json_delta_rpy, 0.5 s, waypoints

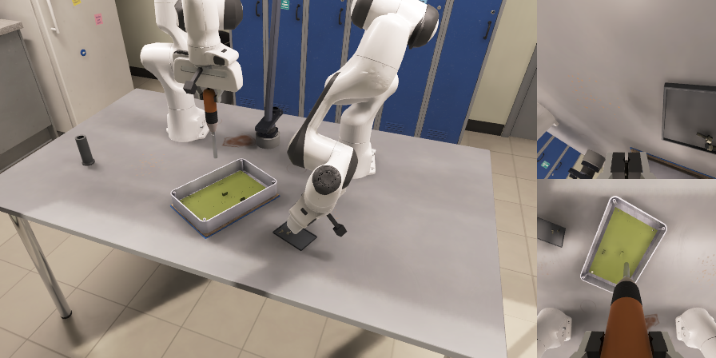R 409 -15 383, -1 0 -100, 0 -100 0, 36. L 439 328 75, -50 -19 -84, 78 -51 -35, 3. Camera 1345 540 880, -75 -30 -59, -37 93 -1

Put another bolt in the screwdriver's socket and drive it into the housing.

{"right": {"position": {"x": 21.9, "y": 183.5, "z": 29.2}, "rotation": {"roll": 0.1, "pitch": 0.0, "yaw": 0.0}, "grip": 0.00}, "left": {"position": {"x": -39.4, "y": -30.3, "z": 50.9}, "rotation": {"roll": -17.7, "pitch": 12.2, "yaw": 24.8}, "grip": 0.00}}
